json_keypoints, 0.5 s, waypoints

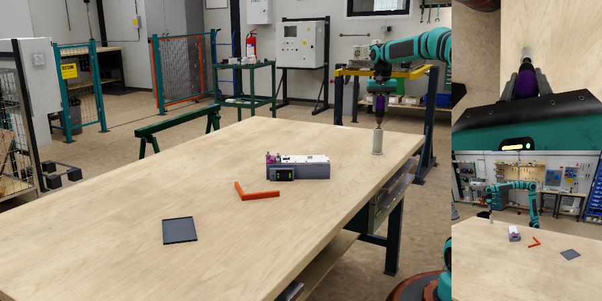R 421 -546 956, 0 0 -100, 97 24 0, 34. Base. Camera 190 1312 1361, 44 -85 -30, -89 -45 -5
{"arm": {"points": [420.8, -546.6, 1076.1, 394.7, -552.9, 956.0, 447.5, -539.8, 956.2]}, "base": [0.0, 0.0, 0.000]}

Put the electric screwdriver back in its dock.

{"arm": {"points": [420.6, -544.3, 1063.8, 410.8, -547.7, 943.8, 431.3, -542.4, 943.8]}, "base": [0.0, -0.2, 0.000]}
